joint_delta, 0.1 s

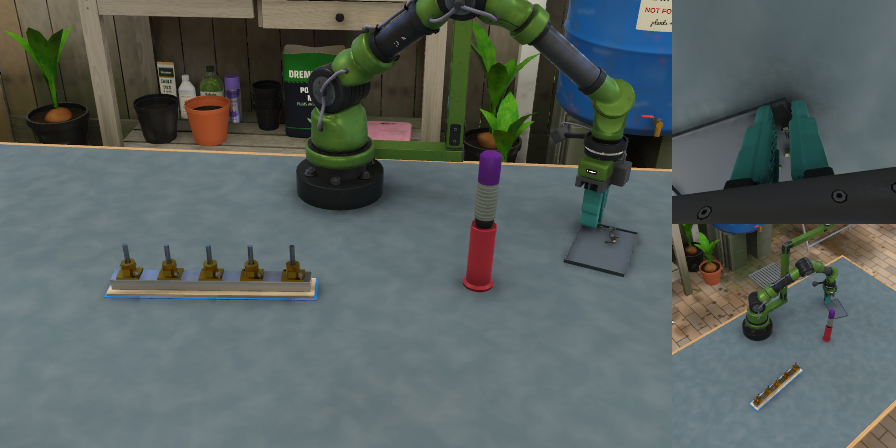R joints -56 45 31 92 -44 59 23, 98 461 20, 0 1 -100, -86 52 0, 15. Camera 1293 145 668, -86 -10 -50, -11 99 -1

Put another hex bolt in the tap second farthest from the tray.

R497502498495499509496485
